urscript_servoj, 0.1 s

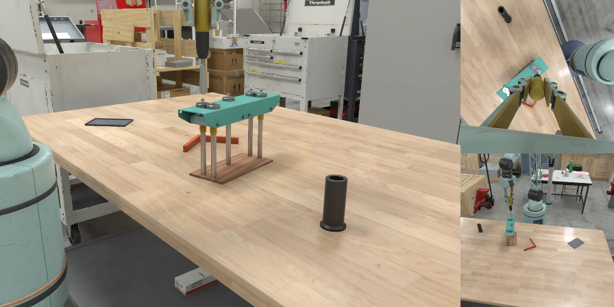R joints 54 -1 123 0 58 100, 301 -371 374, 0 0 -100, -43 90 0, 34. Torso joints 6. Base. Camera -618 -777 371, 90 33 -30, 35 -94 0
servoj([0.9404, -0.0127, 2.1432, -0.0010, 1.0103, 1.7515])
rq_move(205)
set_torso([0.006])
set_base([0.000, 0.000, 0.0000])

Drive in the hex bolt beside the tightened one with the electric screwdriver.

servoj([0.9394, -0.0126, 2.1456, 0.0015, 1.0082, 1.7518])
rq_move(255)
